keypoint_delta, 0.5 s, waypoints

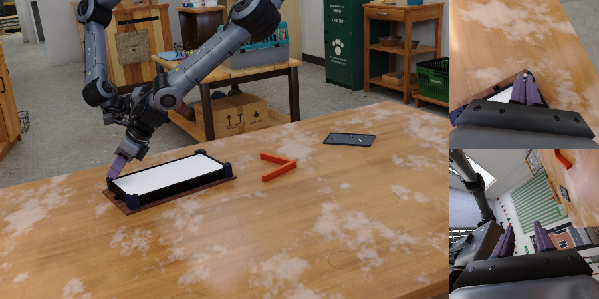R -199 392 1578, 95 -17 -26, 25 92 30, 42. L -353 521 1310, -62 78 6, 10 0 99, 6. Base. Camera 583, -3 35 94, 100 10 0

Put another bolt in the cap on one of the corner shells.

R500500500500500500500500500 L501507501499500495500500504 B500500500
